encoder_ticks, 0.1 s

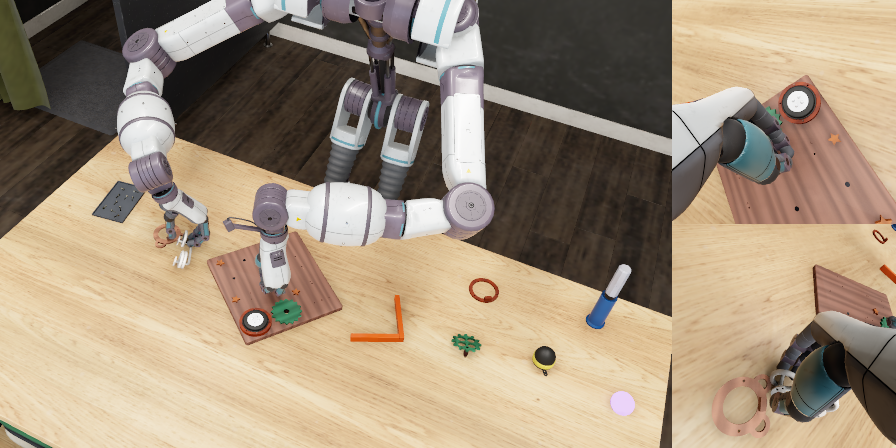R joints 60 53 -56 101 81 -82 -81, 587 -290 795, 15 -25 -96, -44 85 -29, 30, tips 22 32 153, 30 83 155, 6 83 154. L joints 75 27 -73 99 51 -98 117, 640 -3 831, -29 -37 -88, -54 -70 47, 0, tips 21 -54 151, 29 -67 154, 6 -64 152. Torso joints 503. Base. Camera 1550 543 2149, -64 -26 -72, -43 90 5
2728,2656,1411,3194,2971,1119,1132,30,22,32,153,30,83,155,6,83,154,2901,2360,1217,3179,2634,929,3381,0,21,-54,151,29,-67,154,6,-64,152,503,0,0,2048

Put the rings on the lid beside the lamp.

2728,2656,1410,3194,2970,1120,1131,29,22,33,153,30,82,155,6,82,154,2901,2360,1217,3179,2634,930,3381,0,23,-67,146,29,-57,150,6,-63,152,503,0,0,2048
